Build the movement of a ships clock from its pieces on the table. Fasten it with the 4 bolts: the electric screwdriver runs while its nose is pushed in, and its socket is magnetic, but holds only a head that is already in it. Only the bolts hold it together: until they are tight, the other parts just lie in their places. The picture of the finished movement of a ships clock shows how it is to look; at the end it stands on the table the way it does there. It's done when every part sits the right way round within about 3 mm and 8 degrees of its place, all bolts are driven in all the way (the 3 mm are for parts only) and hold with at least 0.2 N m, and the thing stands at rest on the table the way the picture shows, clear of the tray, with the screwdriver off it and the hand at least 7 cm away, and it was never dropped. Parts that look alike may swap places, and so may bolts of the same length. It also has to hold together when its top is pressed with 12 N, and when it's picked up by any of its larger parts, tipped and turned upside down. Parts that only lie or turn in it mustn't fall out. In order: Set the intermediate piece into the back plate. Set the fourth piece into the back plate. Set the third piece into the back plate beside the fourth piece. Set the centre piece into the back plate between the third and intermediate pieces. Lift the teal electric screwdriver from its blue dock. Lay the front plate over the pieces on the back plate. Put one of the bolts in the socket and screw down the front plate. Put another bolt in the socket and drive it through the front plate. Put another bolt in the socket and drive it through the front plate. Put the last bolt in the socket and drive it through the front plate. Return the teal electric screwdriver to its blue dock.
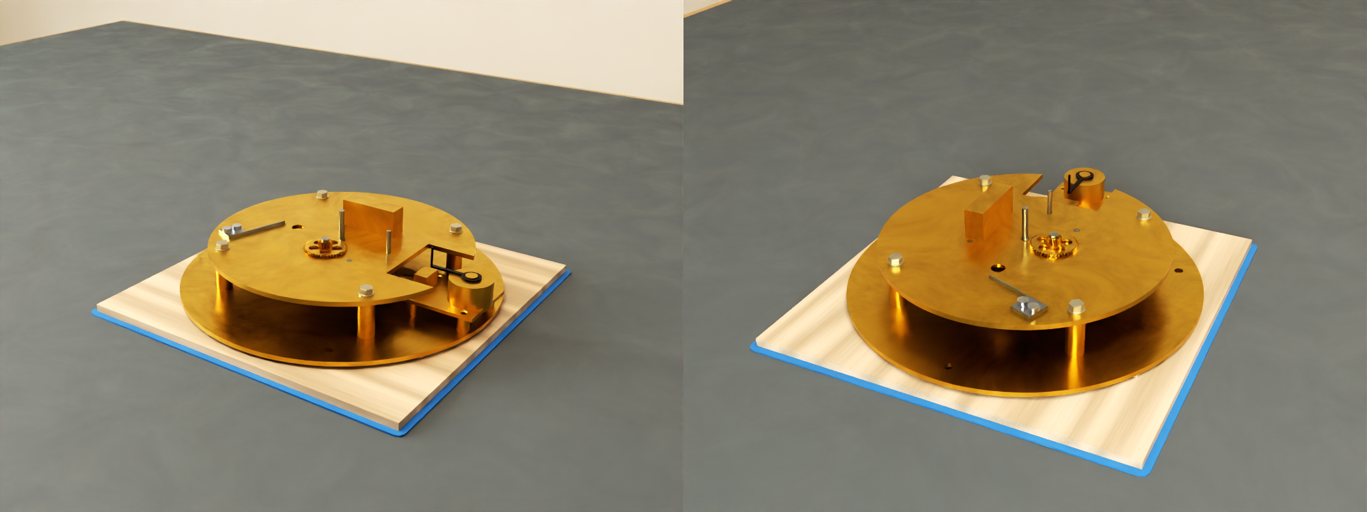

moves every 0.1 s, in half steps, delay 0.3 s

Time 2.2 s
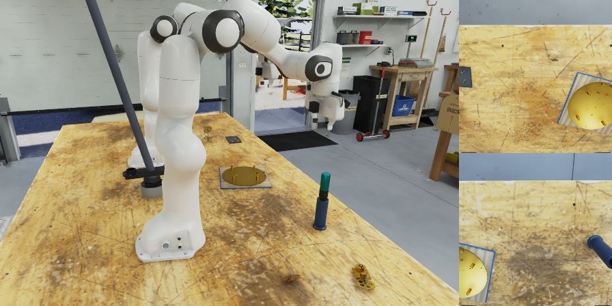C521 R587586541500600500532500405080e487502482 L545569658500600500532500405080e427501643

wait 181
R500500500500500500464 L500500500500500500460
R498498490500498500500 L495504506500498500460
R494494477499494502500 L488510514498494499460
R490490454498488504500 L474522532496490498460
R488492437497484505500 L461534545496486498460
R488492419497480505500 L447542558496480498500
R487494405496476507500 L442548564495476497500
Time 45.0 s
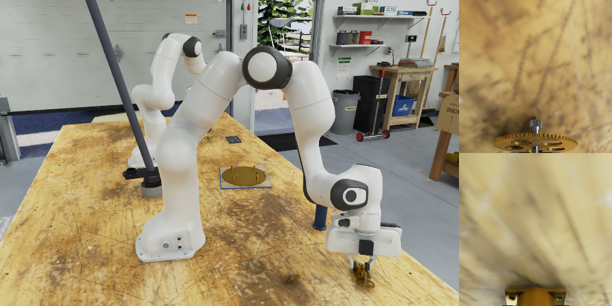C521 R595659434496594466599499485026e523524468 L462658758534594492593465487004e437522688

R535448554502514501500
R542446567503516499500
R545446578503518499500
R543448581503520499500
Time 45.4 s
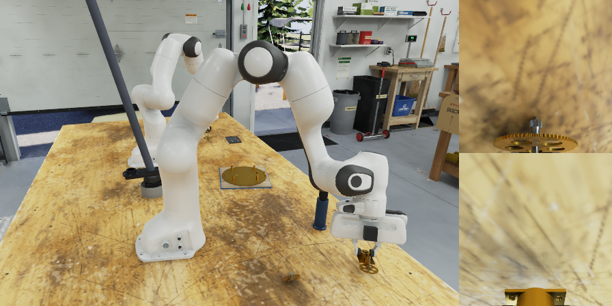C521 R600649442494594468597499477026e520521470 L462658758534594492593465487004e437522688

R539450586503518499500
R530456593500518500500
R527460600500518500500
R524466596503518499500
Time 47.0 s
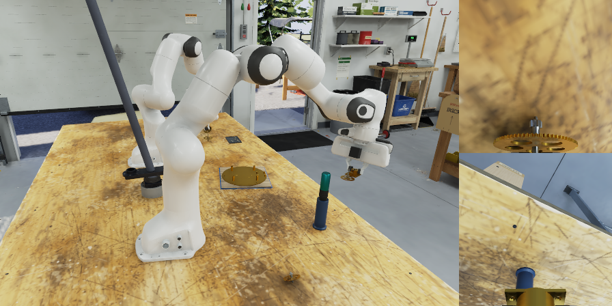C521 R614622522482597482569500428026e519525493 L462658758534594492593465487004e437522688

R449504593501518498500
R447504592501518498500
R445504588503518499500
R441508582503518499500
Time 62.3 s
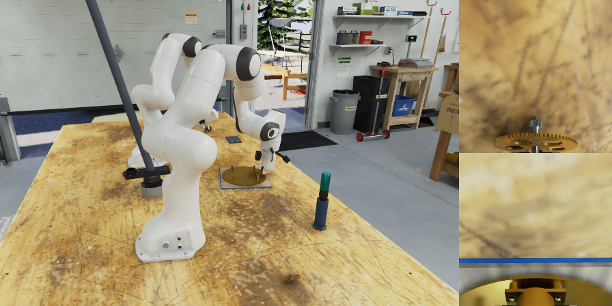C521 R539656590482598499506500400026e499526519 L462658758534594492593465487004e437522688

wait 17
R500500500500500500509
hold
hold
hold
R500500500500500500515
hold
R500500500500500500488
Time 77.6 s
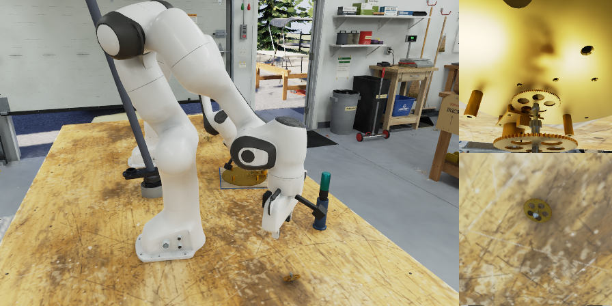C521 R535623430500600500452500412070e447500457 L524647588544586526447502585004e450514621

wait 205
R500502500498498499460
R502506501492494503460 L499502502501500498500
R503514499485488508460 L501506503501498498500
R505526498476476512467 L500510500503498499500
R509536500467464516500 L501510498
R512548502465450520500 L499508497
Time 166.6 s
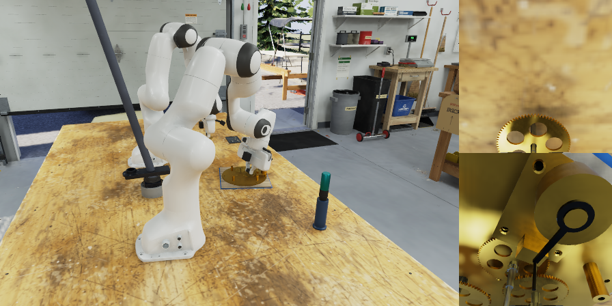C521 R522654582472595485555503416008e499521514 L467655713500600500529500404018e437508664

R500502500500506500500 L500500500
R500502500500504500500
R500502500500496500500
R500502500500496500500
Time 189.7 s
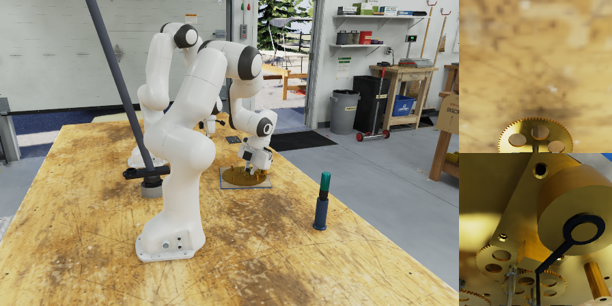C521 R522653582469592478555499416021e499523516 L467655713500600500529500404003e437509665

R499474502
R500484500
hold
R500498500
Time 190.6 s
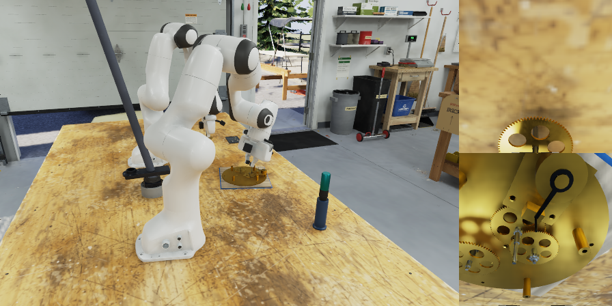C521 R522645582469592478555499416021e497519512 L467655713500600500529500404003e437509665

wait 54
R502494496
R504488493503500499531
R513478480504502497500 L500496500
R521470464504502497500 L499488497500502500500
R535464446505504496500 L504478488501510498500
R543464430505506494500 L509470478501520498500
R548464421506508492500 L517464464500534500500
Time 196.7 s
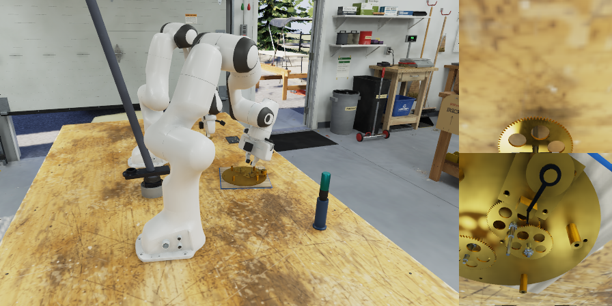C521 R524641579470593480554499416040e495515508 L467654713499600500529500404003e437508664

R546464420506508492500 L524462449499548502500
R549462420506506492500 L531466437500562500500
R552464419505506491500 L532472426498570499500
R553464417505508491500 L533472420498574499500
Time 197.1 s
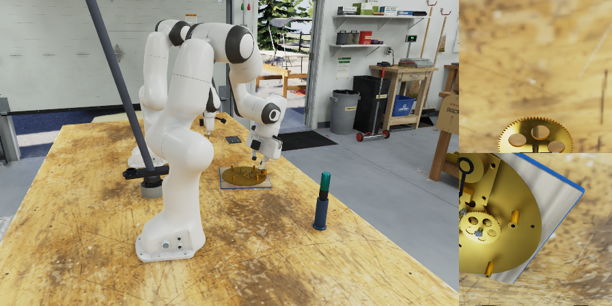C521 R533633564474595486550501414052e490507497 L469648707500600501510501400003e429503657

R554464415505508491500 L532470417500574500500
R556460419505506491500 L532474417500574500500
R556458423505506491500 L532478417497574501500
R555456421503508490500 L534484418497574501500
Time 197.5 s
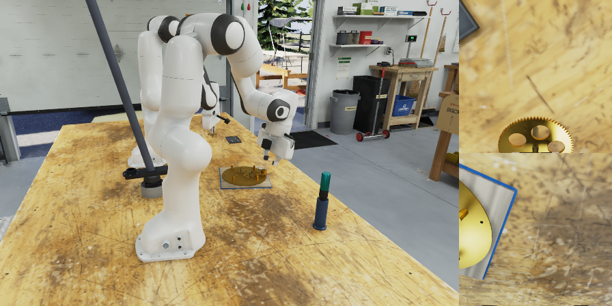C521 R544626546479597491546502411052e484502486 L476642691500600501458501409003e419500651

R554458415503508490500 L537486420498574499500
R551460412503506490500 L538488418500574500500
R549464411503506490500 L541488418500572500500
R551464412503508490500 L541488418498572499500
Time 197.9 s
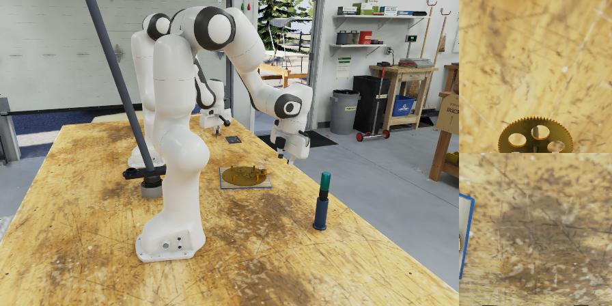C521 R556616529486599496541502409052e478500478 L483637674500600501416500446003e415499646

R552466414501508489500 L540488419498574499500
R552468419501508489500 L538492418498574499500
R549476424500506491500 L539496417498574499500
R543484435500506491500 L536498418500574500500
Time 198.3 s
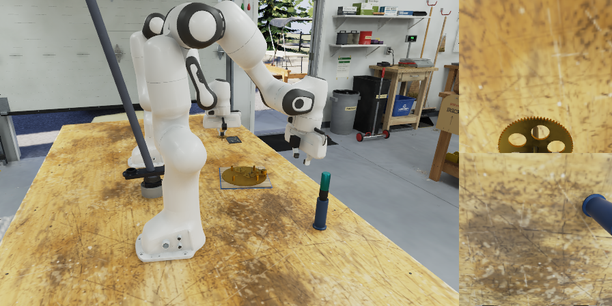C521 R567609510493600499537502407052e474499472 L492635656500600500400500499003e416499643

R533494450 L534496418500574500500
R519502467500502496500 L534496418498572499500
R510508485 L536500419498572499500
R505506496 L540502419500574500500
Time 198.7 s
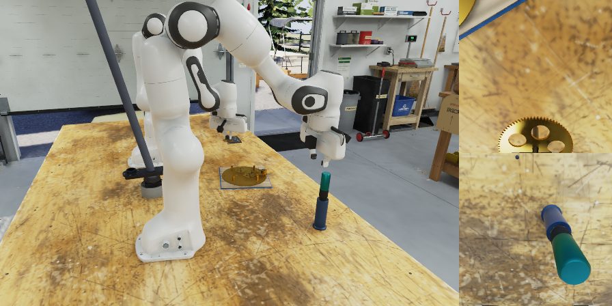C521 R577604494499600500533501406052e474499470 L500634639500600501415500553003e421499640

L541504418500574500500
R500500500500502500500 L542508416498574499500
L539512417498574499500
L537514416498572499500
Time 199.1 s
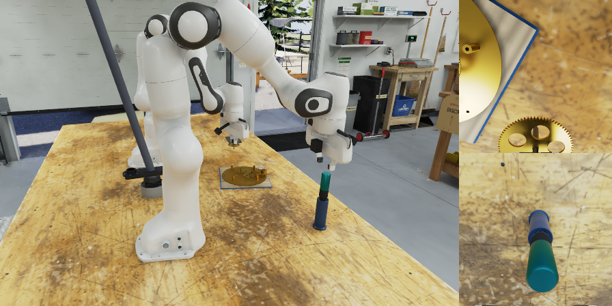C521 R579605491500600500532500405052e475499470 L508634621500600500456500590003e429501635

L535514417498572499500e542522468
L530520425498568499500
L525526434501558498500
L521530452501544498500
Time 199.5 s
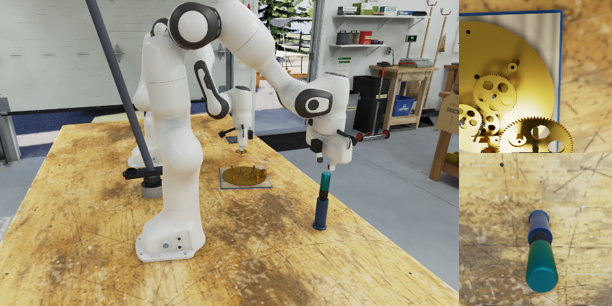C521 R579605491500600500532500405052e475499470 L516636603500600499510501599003e438506629

L517530468498530499500
L509526487498516499500
L504522497
L501512503
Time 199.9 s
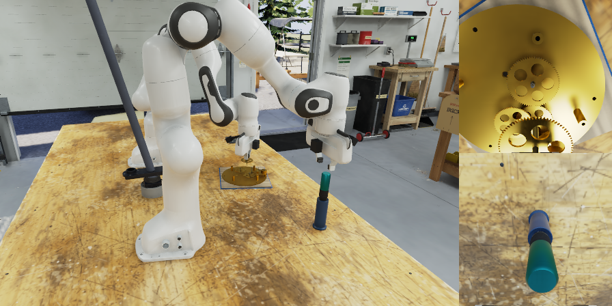C521 R579605491500600500532500405052e475499470 L521642590499600500549500587003e447511625

hold
L502500501
hold
hold
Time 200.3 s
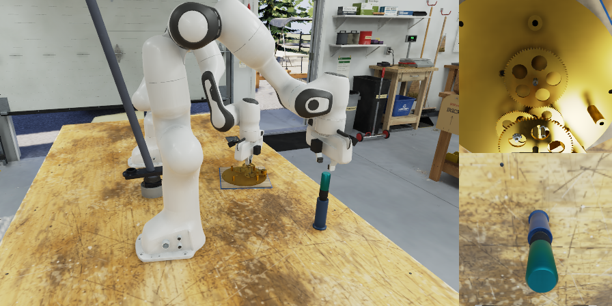C521 R579605491500600500532500405052e475499470 L522646589500600499553501585003e449512624

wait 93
R503504499
R504508497
R505514496 L500504500
R506520497 L502508501
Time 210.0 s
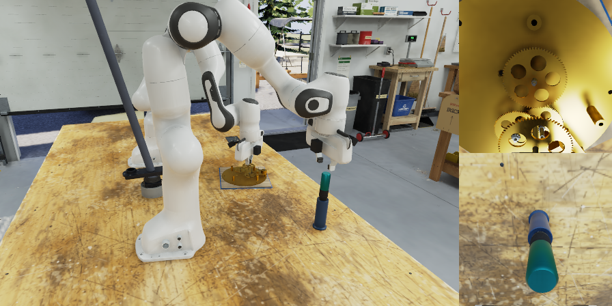C521 R579605491500600500532500405052e475499470 L522646589500600499552501585003e449512624

R504532497 L503512504
R504542497 L503512504
R503544499 L502510505
R500540500 L502504505
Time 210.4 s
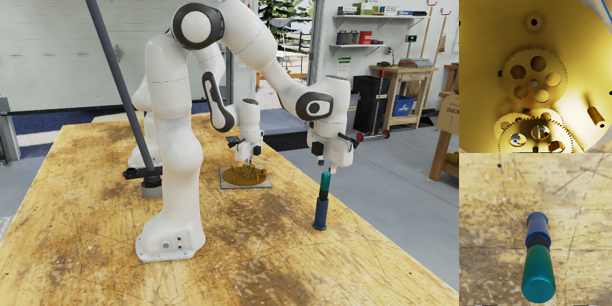C521 R580609490500600500532500405052e479499471 L522647589500600499552501585003e450513624

R500530500 L502500505
R498524499 L501500503
R500516500
R500510500
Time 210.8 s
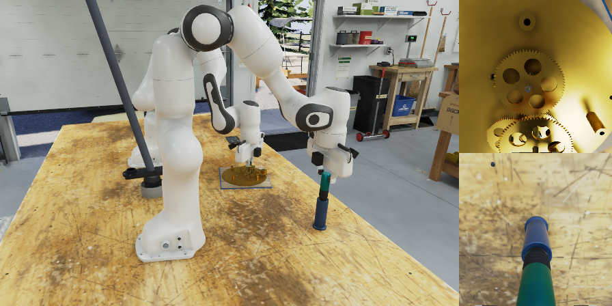C521 R580618490500600500532500405052e484501473 L523649590500600499552501585003e451514624

R502506501
hold
R500502500
R501500498500500500460
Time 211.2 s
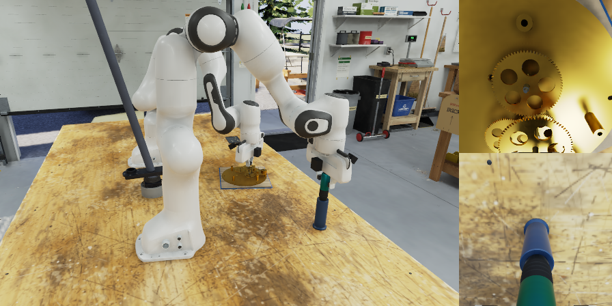C521 R580621490500600500532500405052e486501474 L523649591500600499552501585003e451514624

R501500498500500500460
R500500500500500500460
R500500500500500500460
hold
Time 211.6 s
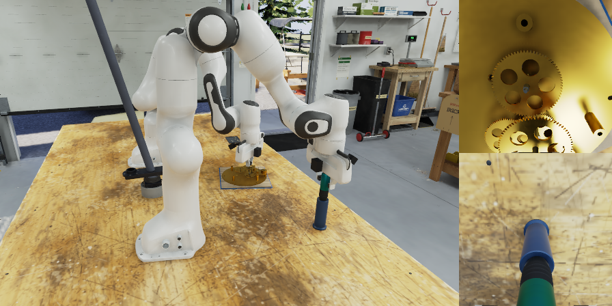C521 R580621490500600500532500405048e486501474 L523649590500600499552501585003e451514624

hold
hold
hold
hold
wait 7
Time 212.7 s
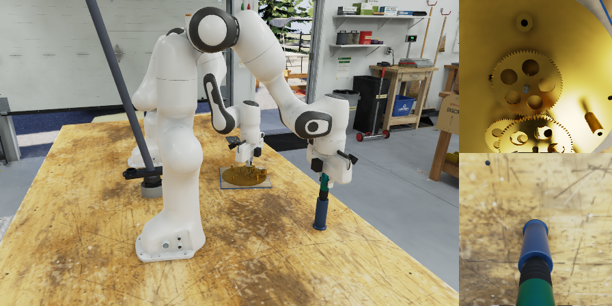C521 R580621490500600500532500405030e486501474 L523649590500600499552501585003e451514624

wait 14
L499500497500496500500
L500500496500490500500
L497500492501486498500
L496500491501484498500
L497500489500486500500
L497498492500490500500
hold
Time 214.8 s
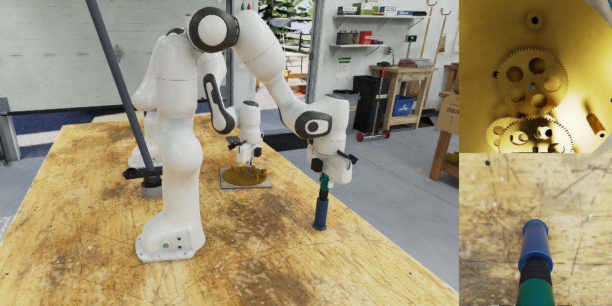C521 R580621490500600500532500405030e486501474 L522649589500600500545500589003e451514623

L499498497
L499500497
hold
hold
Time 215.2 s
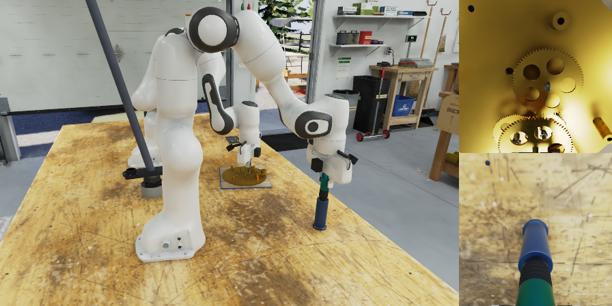C521 R580621490500600500532500405030e486501474 L522649588501600500540500592003e451514622

hold
hold
hold
hold
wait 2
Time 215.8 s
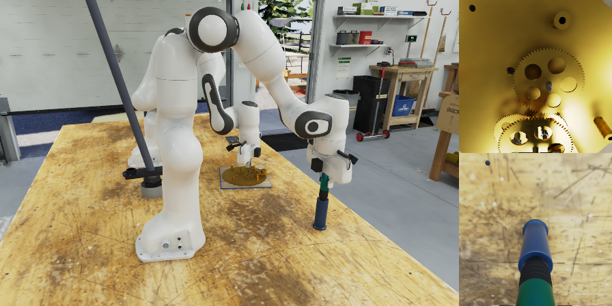C521 R580621490500600500532500405030e486501474 L522649588501600500540500592003e451514622

hold
hold
hold
hold
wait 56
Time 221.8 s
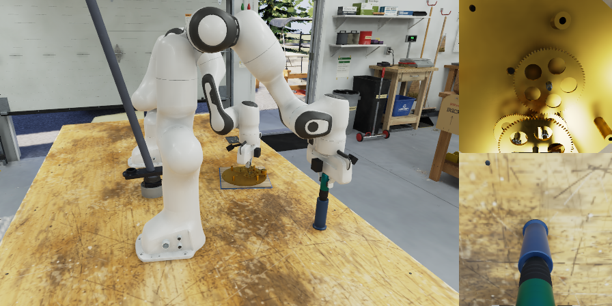C521 R580621490500600500532500405030e486501474 L522649588501600500540500592003e451514622

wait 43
L501500503
L499498506
L500498509
L497494505
L493492501
L483492493500504500500
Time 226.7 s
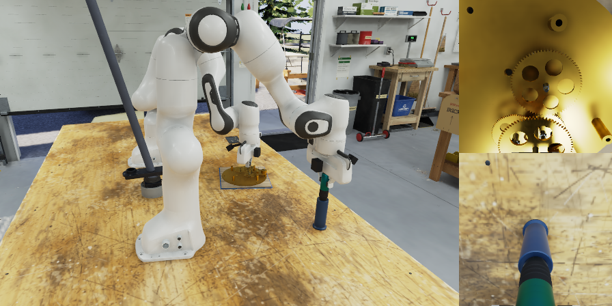C521 R580621490500600500532500405030e486501474 L522648589501600500540500592003e450514622

L476496490502508501500
L475504487500510500500
L480512487500512500500
L487516491499510502500
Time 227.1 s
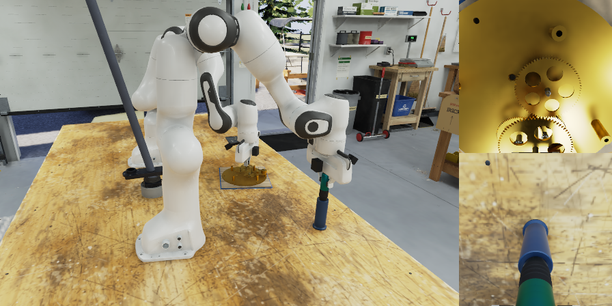C521 R580621490500600500532500405030e486501474 L519647588501600500543500591003e448512623

L493514496499506502500
L500510500500502500500
hold
hold
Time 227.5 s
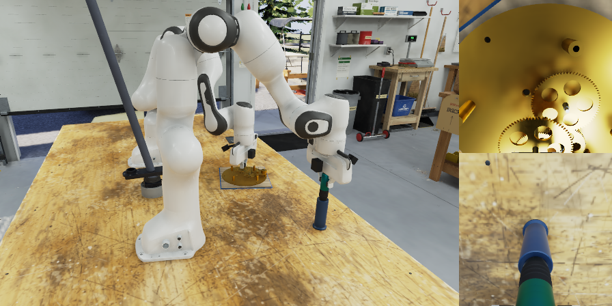C521 R580621490500600500532500405030e486501474 L515650586500600500549500587003e449513622

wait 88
L500502500
L500506500
L501508503502500501500
L503506504
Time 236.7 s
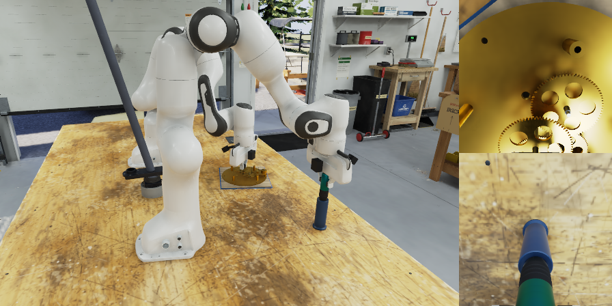C521 R580621490500600500532500405030e486501474 L516651586500600500549500587003e450513622

L503502506501498498500
L504500509
L505498507501498498500
L504498505
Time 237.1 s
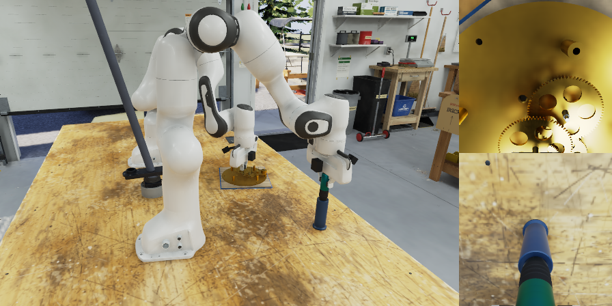C521 R580621490500600500532500405030e486501474 L516652587500600501548499588003e450514621

L501500503
L499502502
hold
L498504499
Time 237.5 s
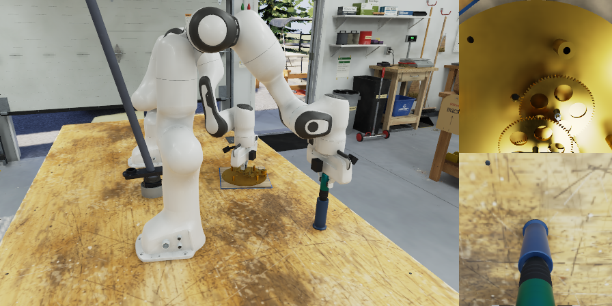C521 R580621490500600500532500405030e486501474 L517652588501600501548498588003e450514622

L498504499500498500500
L500502500502496501500
L502500501502500501500
L504500502502504501500
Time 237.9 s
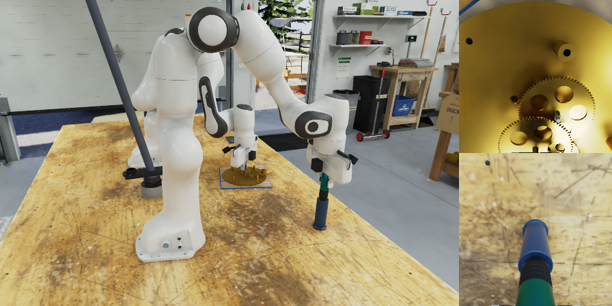C521 R580621490500600500532500405030e486501474 L517652588501600501547498588003e451514621

L504502500502500501500
L502502496500496500500
L499502497500500500500
L496502498500504500500e497500494
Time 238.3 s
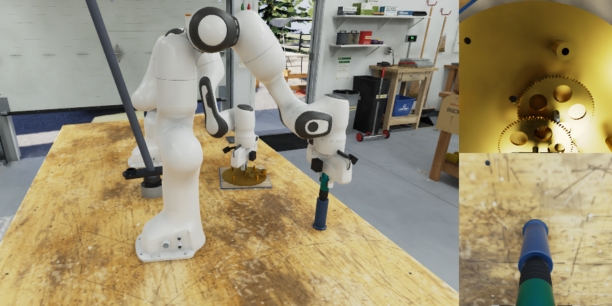C521 R580621490500600500532500405030e486501474 L517652588500600503547498588003e451514621

L497502501
L497502501500500500500
hold
hold
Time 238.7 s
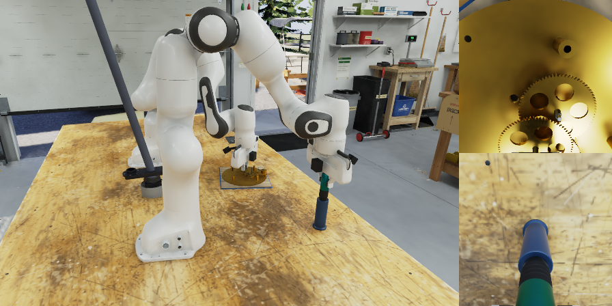C521 R580621490500600500532500405030e486501474 L517652588501600502548498588003e451514620

hold
L498504499
L500504500498500504500
L500504500498502504500
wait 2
L500500500499500502500
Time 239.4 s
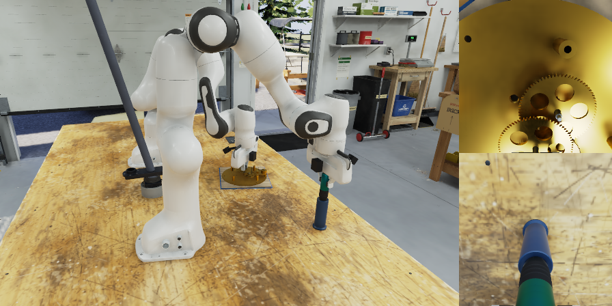C521 R580621490500600500532500405030e486501474 L517653588500600502548499588003e451515621

hold
hold
hold
hold
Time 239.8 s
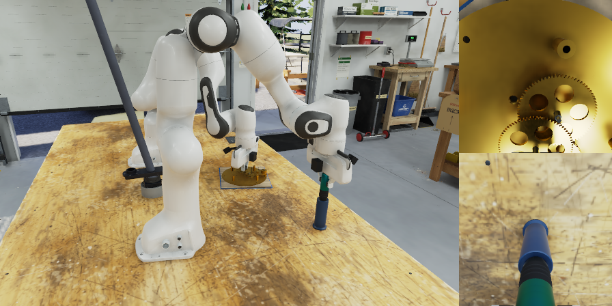C521 R580621490500600500532500405030e486501474 L517653588499600502548499588003e452515621

hold
hold
hold
hold
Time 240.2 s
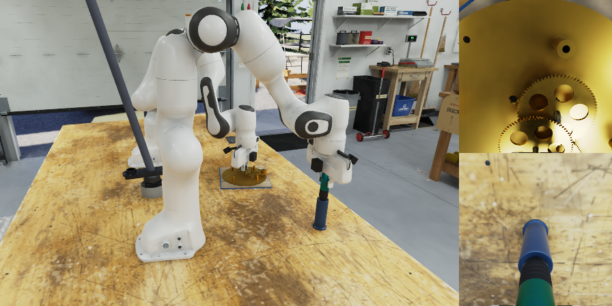C521 R580621490500600500532500405030e486501474 L517653588499600502548499588003e451515621

hold
hold
hold
hold
hold
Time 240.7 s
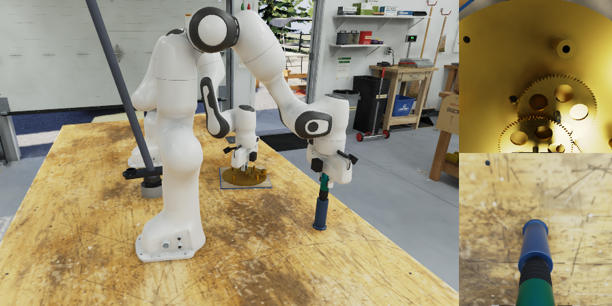C521 R580621490500600500532500405030e486501474 L517653588499600502548499588003e452515621

hold
hold
hold
hold
hold
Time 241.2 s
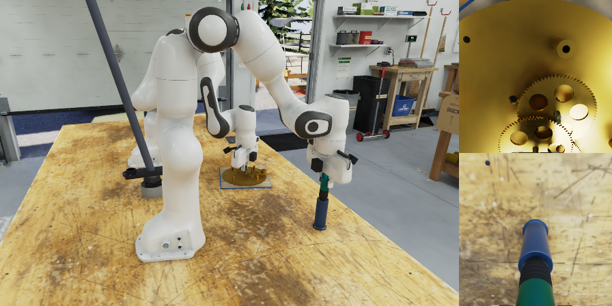C521 R580621490500600500532500405030e486501474 L517653588499600502548499588003e452515621

hold
hold
hold
hold
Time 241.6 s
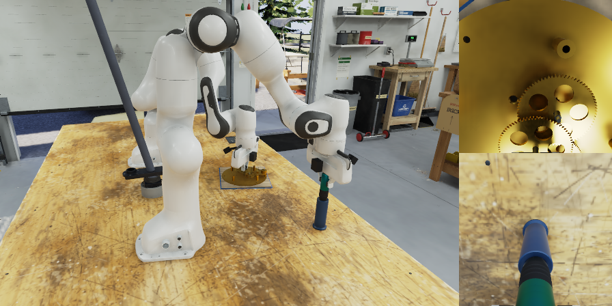C521 R580621490500600500532500405030e486501474 L517653588499600502548499588003e452515621

hold
hold
hold
hold
hold
